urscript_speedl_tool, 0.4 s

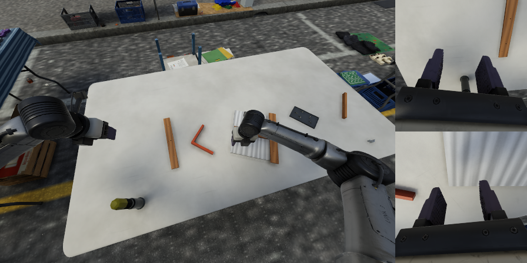R 205 592 258, 1 100 -1, 100 -1 -3, 53. L -328 410 208, 0 96 27, 100 0 0, 52. Base. Head 0 62. Camera 674, 0 88 47, 100 0 0

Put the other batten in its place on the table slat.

speedl(in_tool([-0.063, -0.203, -0.003, 0.02, 0.01, -0.18]), a=5) # right
rq_move(111) # right
speedl(in_tool([0.000, 0.000, 0.000, 0.00, 0.00, 0.00]), a=5) # left
rq_move(114) # left
set_base([0.000, 0.000, 0.000])
set_head([0.00, 0.00])
